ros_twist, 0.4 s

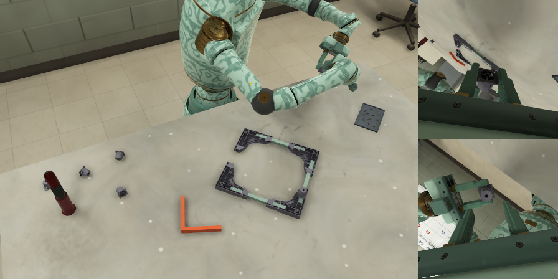R 518 -52 211, -35 74 -58, -24 -66 -71, 49. L 500 11 164, -18 -74 -65, 89 15 -42, 32. Base. Camera 590 -1281 1086, -28 60 -75, 90 43 0

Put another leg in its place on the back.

right_twist: {linear: {x: -0.007, y: 0.010, z: -0.009}, angular: {x: 0.01, y: -0.01, z: 0.00}}
right_gripper: {position: 0.049}
left_twist: {linear: {x: -0.014, y: -0.013, z: 0.011}, angular: {x: -0.10, y: -0.06, z: -0.05}}
left_gripper: {position: 0.022}
cmd_vel: {linear: {x: 0.000, y: 0.000}, angular: {z: 0.000}}
